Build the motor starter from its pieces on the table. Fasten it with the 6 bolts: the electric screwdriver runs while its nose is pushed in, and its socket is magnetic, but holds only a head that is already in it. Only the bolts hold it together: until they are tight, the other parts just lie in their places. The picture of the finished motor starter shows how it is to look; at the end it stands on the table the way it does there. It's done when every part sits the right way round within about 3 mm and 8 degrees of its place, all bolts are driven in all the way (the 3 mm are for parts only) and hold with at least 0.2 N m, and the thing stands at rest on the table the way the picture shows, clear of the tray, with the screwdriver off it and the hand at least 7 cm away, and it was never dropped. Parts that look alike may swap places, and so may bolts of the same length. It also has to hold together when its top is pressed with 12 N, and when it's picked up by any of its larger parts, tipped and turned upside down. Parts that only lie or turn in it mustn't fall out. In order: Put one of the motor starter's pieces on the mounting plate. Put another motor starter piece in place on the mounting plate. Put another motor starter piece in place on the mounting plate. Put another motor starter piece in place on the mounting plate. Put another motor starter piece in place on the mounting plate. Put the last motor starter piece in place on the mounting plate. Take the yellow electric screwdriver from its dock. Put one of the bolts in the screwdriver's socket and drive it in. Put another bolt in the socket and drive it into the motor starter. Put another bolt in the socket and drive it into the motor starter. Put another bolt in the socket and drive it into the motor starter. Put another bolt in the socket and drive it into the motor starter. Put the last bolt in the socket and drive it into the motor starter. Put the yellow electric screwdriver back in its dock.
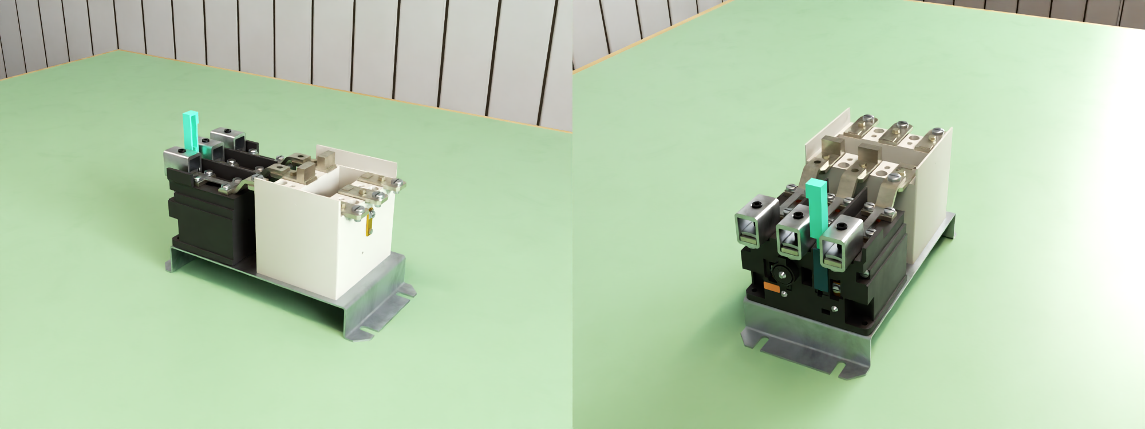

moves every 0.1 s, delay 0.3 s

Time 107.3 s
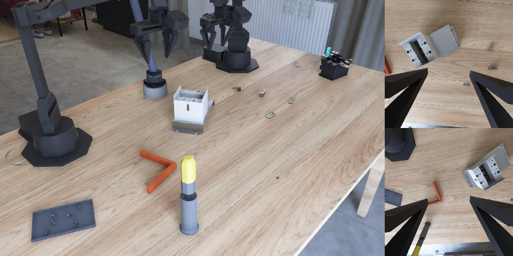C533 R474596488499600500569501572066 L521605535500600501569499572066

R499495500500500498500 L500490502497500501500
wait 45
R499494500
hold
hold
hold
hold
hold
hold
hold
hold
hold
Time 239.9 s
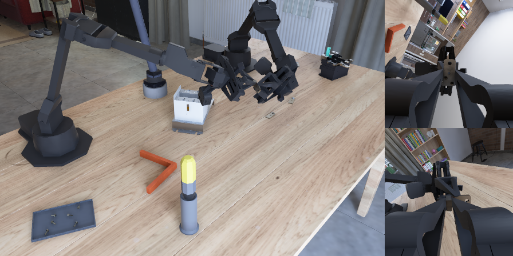C533 R547617492581538544530538412007 L543620492427471438550416481017

L500480502
L503478506495500500500
L508475511494500500500
L514477516
L518477518
L517475518
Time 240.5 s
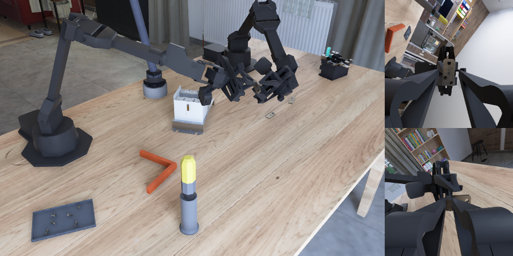C533 R547617492581538544530538412007 L543620492427470439550416481031

L514475515
L509474511
hold
hold
hold
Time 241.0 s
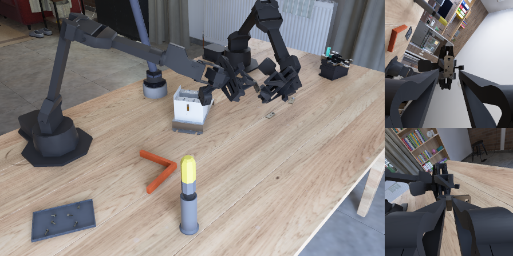C533 R547617492581538544530538412007 L549622497427470438551416481031

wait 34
R501488502500500498500 L500472504494500498500
R497479503496497495500 L500474506494501494500
R493470504491493492500 L499476510495501489500
R488467508484486489500 L499480516495503480500
R483465511478480487500 L498485523494504472503
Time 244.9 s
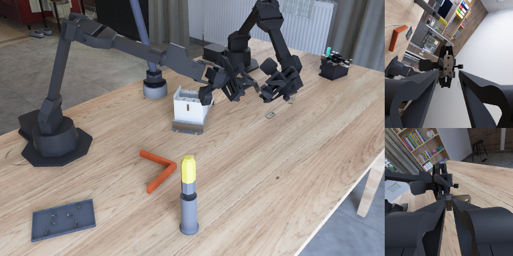C533 R547617492581538544530538412007 L550622498427470439551416481031

R478464514472475486500 L499491529494507464500
R474465516468472485500 L500496534493509459495
R472468517467469485500 L502499537493510456500
R472470518466467485500 L503502538492511455500
R473472519467466485500 L503502538492513455500
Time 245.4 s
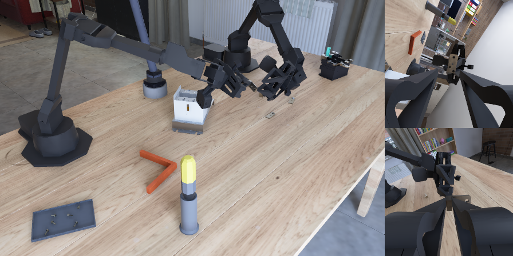C533 R543618496574544551548518414007 L549625504419489443527406480034

R475475520467465485500 L502502537491515455500
R477484521469465487500 L503501536491517456500
R479493521469464489500 L503501535490519457500
R479495520470464490500 L503500534490521458503
R478496519470463491500 L504500533490522459500
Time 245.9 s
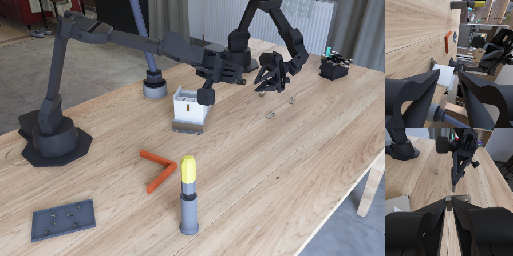C533 R533619501556560557580477445007 L549634518417535457468406485029

R478497519470463491500 L504498531490524460497
R479498518471463492500 L504497530490525460500
R479498518471462493500 L505495528491527461500
R479498516471462494500 L507494527491528462500
R479498515471462494500 L507494525492529464500
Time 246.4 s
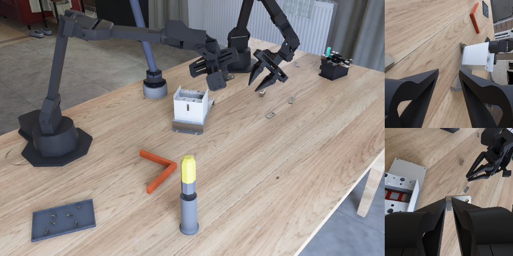C533 R523621509534580550589456509007 L551642532440577476420441511026

R481499514472462495500 L508494524493530465500
R482500514473462497500 L507494523495532466500
R483501514473462499500 L508494522496533467503
R484501514475464500500 L508495521497534468500
R486503514477468500500 L508495521498534469497
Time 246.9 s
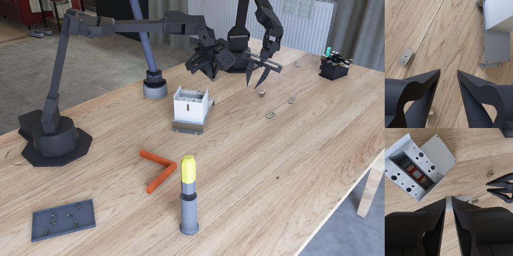C533 R514623514518594529566466567007 L554646543476596488413485547026

R490506512482475500500 L508496521499535470500
R494510509487482500500 L508496521500536471500
R498510505 L507496520502537472500
R500508502 L506495519503537472500
R500505500 L506495518504537473500
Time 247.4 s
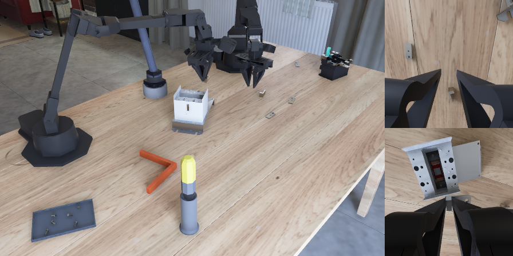C533 R508627519509600504530493595007 L557650553514599493444514582024

L505495517505537473500
L504494516506537474500
L503495515506537475500
R501497501500499499500 L503500513507535477500
L504506510508531480500
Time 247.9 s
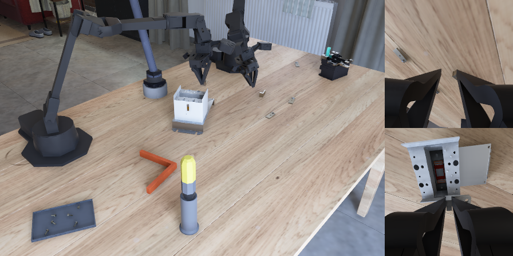C533 R508631520508600500524498597007 L560652561542590489491517598024

L507509505506524484500
L509511501504516489500
L509512498502510494500
L508511497501505497500
hold
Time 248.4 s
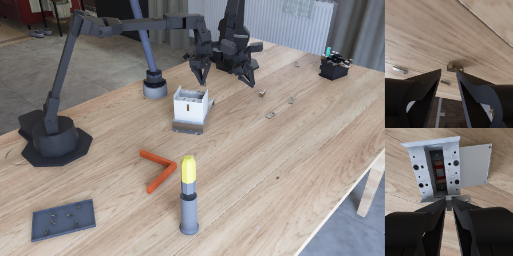C533 R508631519508600500524498597007 L562655566559577477536501593024

L505504498
hold
hold
L501500500
hold
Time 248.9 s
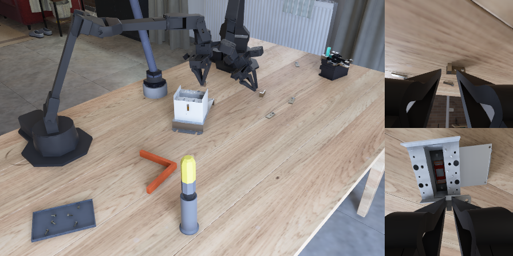C533 R508631519508600500524498597007 L564659565561574473544496590024

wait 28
R501495500
hold
hold
hold
hold
hold
hold
hold
hold
hold
hold
hold
hold
hold
hold
hold
hold
hold
hold
hold
hold
hold
hold
hold
hold
hold
hold
hold
R501496501500499499500 L502496497498501500500
R500498501 L504494496497501501497
R500502501501498500500 L507494495496502503507
R500506500 L509496495496503504500
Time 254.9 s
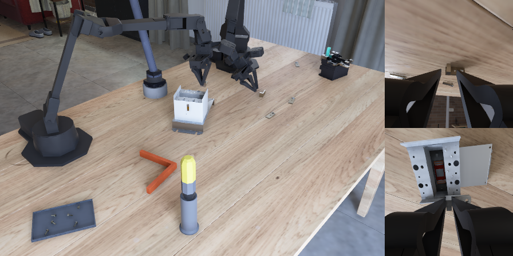C533 R508631520508600500524498597007 L565659566561574473544496590024

R500510500501497501500 L510496494496504504500
R500512500501497501500 L508495494
R500511500501497501500 L506494495496502502500
R500509501 L504492496497502501503
R500505501501499500500 L502492497497501501500
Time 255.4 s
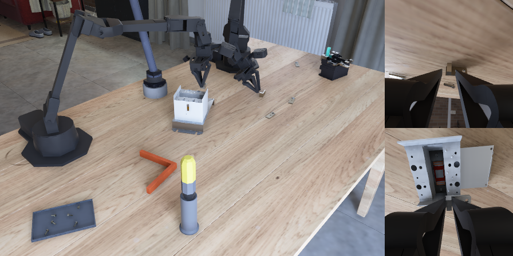C533 R508634520507600501521498598007 L567660564558576471546498589021

L501491497497501501496
hold
hold
hold
hold
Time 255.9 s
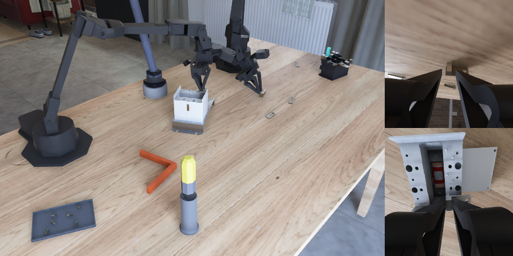C533 R507637520505600502519497598007 L568661564557576470548499588020

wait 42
L500492497
R501499501 L500498498
R501501503 L499504499
R501503503 L499508500
R500503503 L500510501
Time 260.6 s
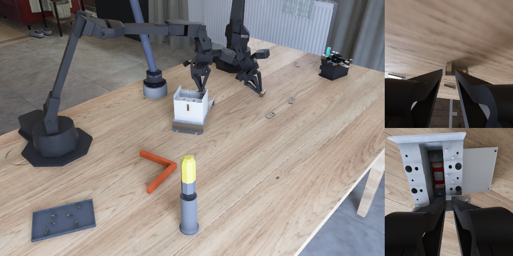C533 R507638520505600502519498598007 L568661564557576469548499588020

L500509501
L500507501
R500499503
hold
hold
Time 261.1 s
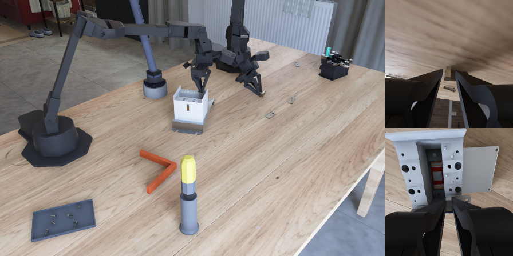C533 R507639521505600502519497598007 L568664564556576468548502588020

R500499503501500499515 L500500500500500500480
hold
hold
hold
hold
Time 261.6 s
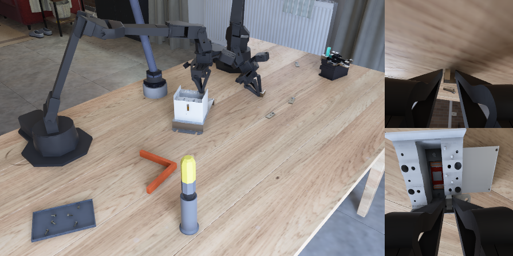C533 R507639521505600502519497598015 L569664564556576468548502588015

hold
hold
hold
hold
hold
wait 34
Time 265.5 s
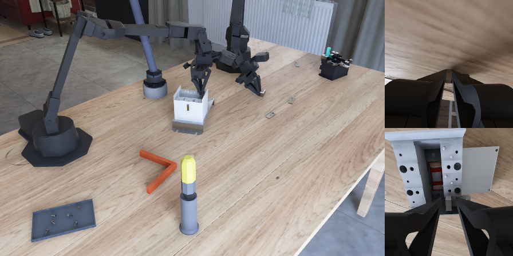C533 R507640521505600502519497598022 L569664564557576468548501588007

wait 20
R500495501
R500483501501500497500
R500468501502500495500
R499458497502501495500
R497450492
R492448482503504495500
R485451471503507497500
R477458459503509499500
R468466450503512501500
R465471445503514500500
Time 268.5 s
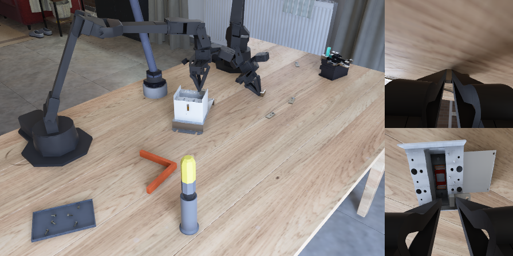C533 R506634519504600502520497598022 L569664564557576468548501588007

R464474442503515499500
R463477442502516498500
R461480442502517498500
R460483442501517497500
R459484441501518496500
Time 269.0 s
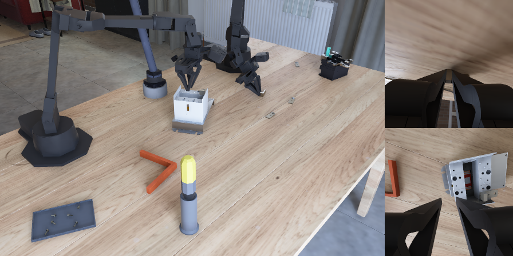C533 R494627499499600504536496593022 L569664564557576468548501588007

R460485441500519495500
R461485442499520493500
R461486442498521492500
R461487441497521491500
R462487442496521491500
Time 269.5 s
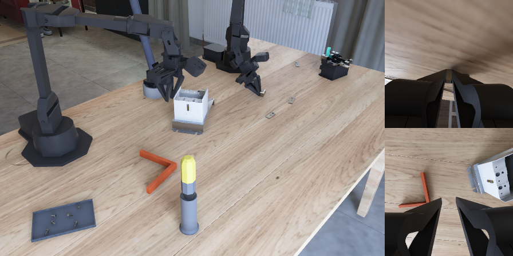C533 R479625477500600505557496582022 L569664564557576468548501588007

R463487446495520491500
R468488457495517492500
R475490470496513493500
R484491482
hold
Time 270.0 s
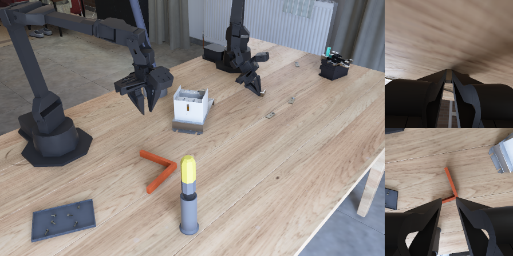C533 R465623455508600501576493564022 L569664564557576468548501588007

R496493496498502497500
R499495498
R500495499
hold
hold
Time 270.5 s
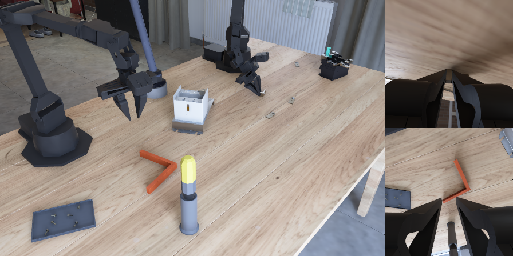C533 R461623449510599498581493557022 L569664564557576468548501588007

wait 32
L498496498498500500500
L496487496497500500500
L494477494495499500500
L491468493495497501500
L488460488493494504500
L482457484494490508500
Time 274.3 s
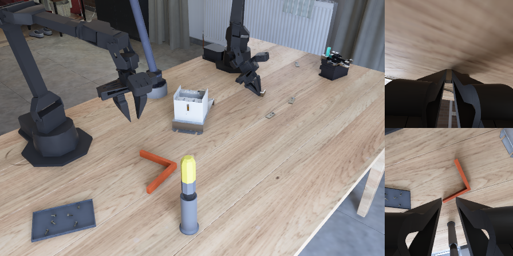C533 R461623449511599498582493557022 L568664564557576468548501588007

L474458479495485512500
L464463473497481517500
L457467470500480522500
L453471468502481525500
L452473469505483528500
